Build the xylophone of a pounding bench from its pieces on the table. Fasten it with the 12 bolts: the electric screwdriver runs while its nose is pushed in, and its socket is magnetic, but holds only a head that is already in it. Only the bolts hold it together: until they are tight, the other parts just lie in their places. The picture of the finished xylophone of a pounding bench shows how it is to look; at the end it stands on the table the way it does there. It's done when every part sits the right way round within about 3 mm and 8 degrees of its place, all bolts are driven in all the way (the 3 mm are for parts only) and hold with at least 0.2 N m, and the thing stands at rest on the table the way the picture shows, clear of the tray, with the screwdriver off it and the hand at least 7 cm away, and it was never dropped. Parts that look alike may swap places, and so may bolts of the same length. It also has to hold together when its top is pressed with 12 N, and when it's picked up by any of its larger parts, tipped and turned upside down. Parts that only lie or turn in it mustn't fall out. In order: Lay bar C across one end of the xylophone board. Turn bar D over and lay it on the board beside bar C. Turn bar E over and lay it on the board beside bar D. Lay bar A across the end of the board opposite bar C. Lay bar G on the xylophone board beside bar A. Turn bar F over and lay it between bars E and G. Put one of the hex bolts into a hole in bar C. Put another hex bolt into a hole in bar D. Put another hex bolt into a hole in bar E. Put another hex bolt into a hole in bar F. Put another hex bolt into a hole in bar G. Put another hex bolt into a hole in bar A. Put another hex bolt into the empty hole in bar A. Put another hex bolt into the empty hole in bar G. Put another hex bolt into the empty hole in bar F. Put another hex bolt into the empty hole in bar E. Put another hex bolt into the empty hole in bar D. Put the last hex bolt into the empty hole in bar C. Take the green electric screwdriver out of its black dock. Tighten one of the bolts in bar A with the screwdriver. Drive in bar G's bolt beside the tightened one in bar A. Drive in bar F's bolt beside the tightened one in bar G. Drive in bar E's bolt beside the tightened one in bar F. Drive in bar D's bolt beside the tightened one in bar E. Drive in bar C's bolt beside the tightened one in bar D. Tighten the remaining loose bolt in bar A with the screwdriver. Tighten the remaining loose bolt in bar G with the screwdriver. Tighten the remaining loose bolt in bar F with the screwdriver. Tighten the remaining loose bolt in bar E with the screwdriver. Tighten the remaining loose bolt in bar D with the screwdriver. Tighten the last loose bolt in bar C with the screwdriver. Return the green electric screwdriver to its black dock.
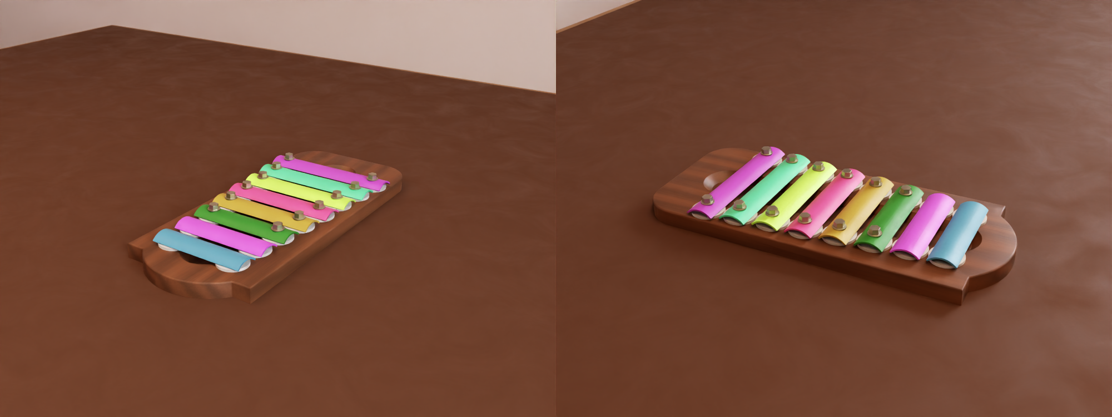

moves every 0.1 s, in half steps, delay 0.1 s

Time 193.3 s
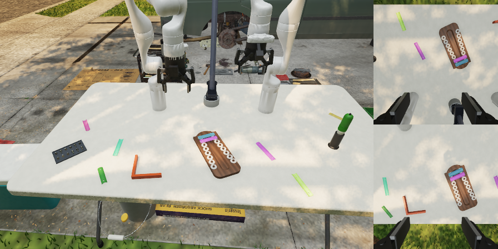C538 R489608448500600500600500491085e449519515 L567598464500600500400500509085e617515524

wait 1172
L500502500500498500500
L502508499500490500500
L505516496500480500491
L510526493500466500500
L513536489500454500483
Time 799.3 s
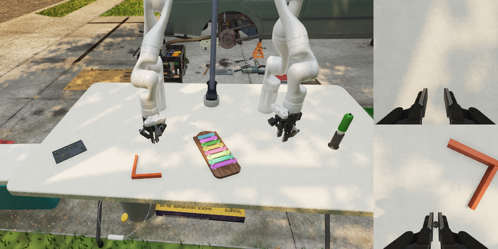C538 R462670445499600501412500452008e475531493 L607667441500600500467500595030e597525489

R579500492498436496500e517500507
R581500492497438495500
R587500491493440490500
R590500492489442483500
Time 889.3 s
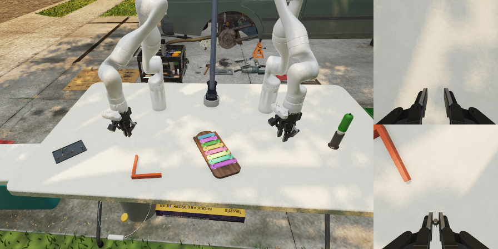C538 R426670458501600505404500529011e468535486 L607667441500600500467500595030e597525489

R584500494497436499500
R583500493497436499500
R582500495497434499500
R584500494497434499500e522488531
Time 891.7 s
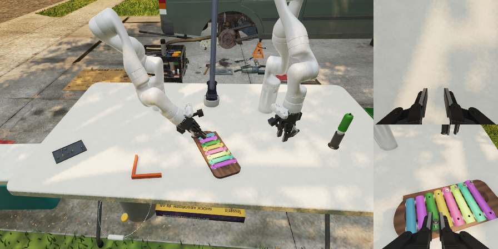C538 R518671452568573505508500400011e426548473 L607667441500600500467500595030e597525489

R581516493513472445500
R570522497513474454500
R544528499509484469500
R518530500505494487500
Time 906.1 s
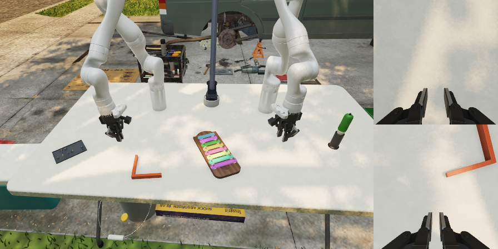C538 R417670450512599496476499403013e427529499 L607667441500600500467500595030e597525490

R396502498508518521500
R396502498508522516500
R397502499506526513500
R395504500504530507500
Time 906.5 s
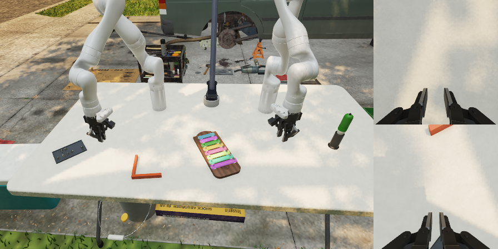C538 R392670450495600502462500408013e426533493 L607667441500600500467500595030e597525490

R395510500503532505500
R396518502502532504500e456540466
R400526500502530504500
R399530503502530504500
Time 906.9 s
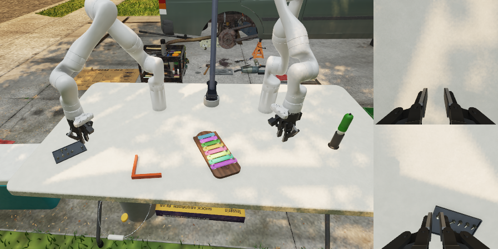C538 R373671450492600505444500417013e418540487 L607667441500600500467500595030e597525490

R409530500501528502500
R418530500501526502500
R435524499501520502500
R455518500501514502500
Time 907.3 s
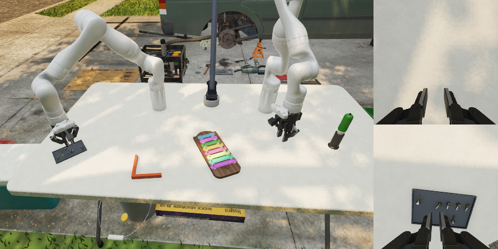C538 R351678450492599509426500432013e407550481 L607667441500600500467500595030e597525490

R475508499
R491502500
R498502501500500500500
hold
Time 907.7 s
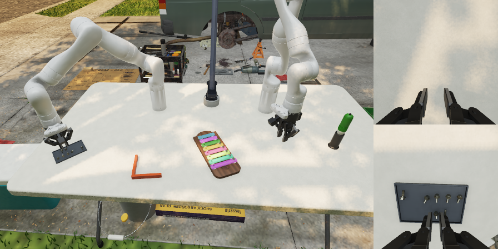C538 R344680451492599510422500437013e403555480 L607667441500600500467500595030e597525489

hold
hold
hold
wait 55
R500504500500498500500
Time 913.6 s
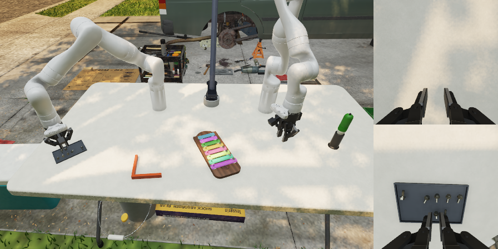C538 R344681451492599510422500437013e403555480 L607667441500600500467500595030e597525489

R502512499500496500500
R502518499500492500500
R500520500500490500500
R497516499
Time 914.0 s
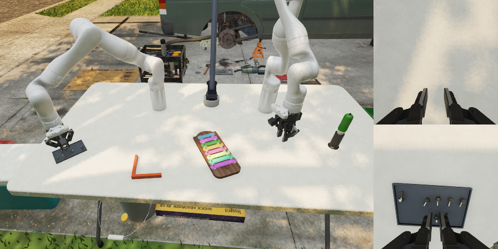C538 R345683451492599510425500434013e402556480 L607667441500600500467500595030e597525489

R498512501
R501508502
R500506500
R500506500
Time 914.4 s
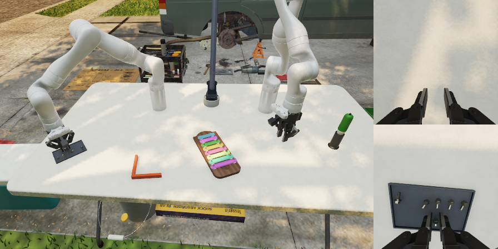C538 R345686451492599509426500433013e401557479 L607667441500600500467500595030e597525489

R500506500
R500506500
R500508500
R500506500
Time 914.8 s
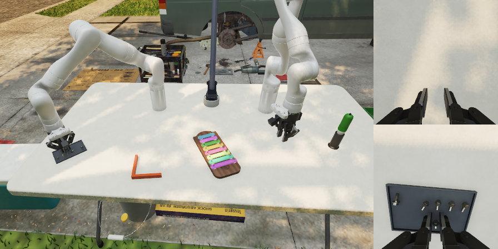C538 R344687451492599509426500433013e401557479 L607667441500600500467500595030e597525489

hold
R500502500500498500494
hold
hold
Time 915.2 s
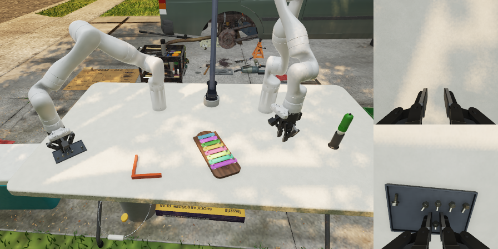C538 R344687450492599509426500432013e401558479 L607667441500600500467500595030e597525489

hold
hold
hold
R501502502500500500497
hold
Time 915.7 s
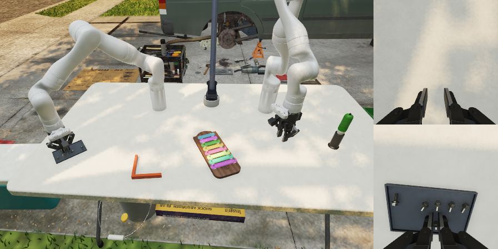C538 R344687450491599509426500432008e401558479 L607667441500600500467500595030e597525489

hold
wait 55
R500496500
R500484500
R509468500500498500500
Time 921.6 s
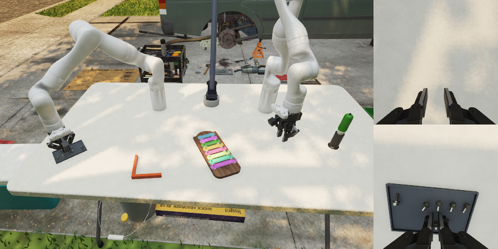C538 R345687451492599509426500432008e401558479 L607667441500600500467500595030e597525489

R530456498498492501500
R560456500499482498500
R580456501499476498500
R592458502499472498500e562440527
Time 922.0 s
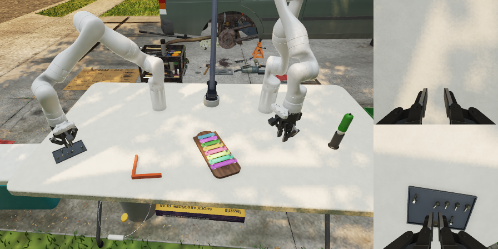C538 R351680451491599508431500428008e406550482 L607667441500600500467500595030e597525489

R596462504499472498500
R599470502498472496500
R602480503498470496500
R606490503499470494500
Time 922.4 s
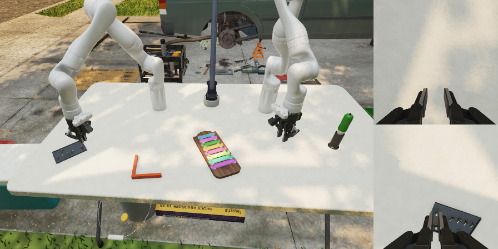C538 R370672451491599505447499415008e418538489 L607667441500600500467500595030e597525489

R604494502497474490500
R604498502495480485500
R606500503492484479500e506480530
R606500503492484475500
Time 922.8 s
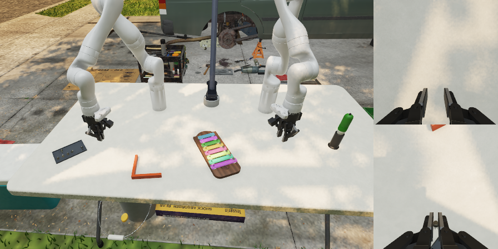C538 R396670452499600501465500406008e425532495 L607667441500600500467500595030e597525489

R604500502491486473500
R605500504493486472500
R605500504493486472500
R604500502495486471500
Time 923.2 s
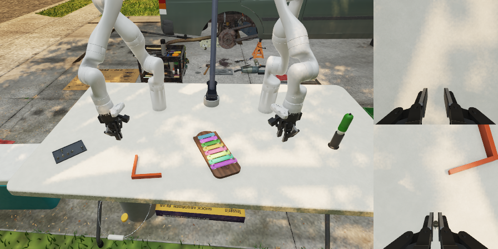C538 R415670453514599496475500403008e424530500 L607667441500600500467500595030e597525489

R604500502495486471500e480506501
R606502503495486471500
R606500503497486470500
R605500504498486472500
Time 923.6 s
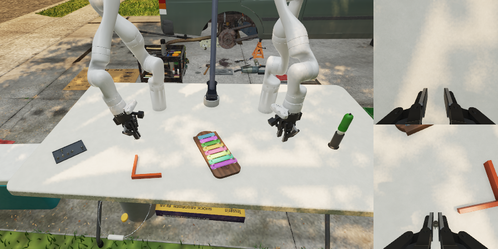C538 R440670454535593496487500401008e420530501 L607667441500600500467500595030e597525489

R605500504498486472500
R606500503498486470500
R606498502499486471500
R606498503499486471500
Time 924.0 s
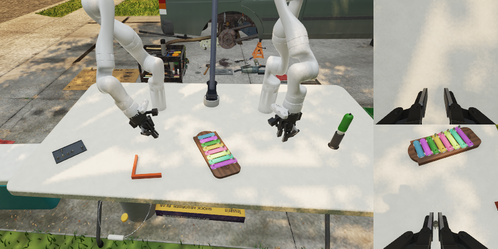C538 R462670455553585499497501400008e415535497 L607667441500600500467500595030e597525489

R609498504501486470500e475544454
R606498503501488470500
R608498503502486472500
R605500504502486472500
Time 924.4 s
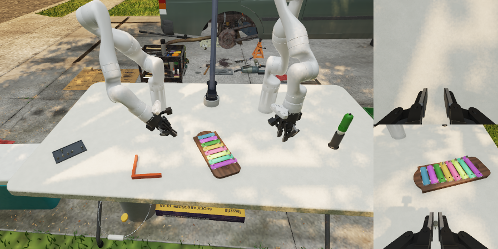C538 R485670456568573506508501400008e410543488 L607667441500600500467500595030e597525489

R605500504504486471500
R604502502504486471500
R604504502505486473500e502582428
R604506502505488473500
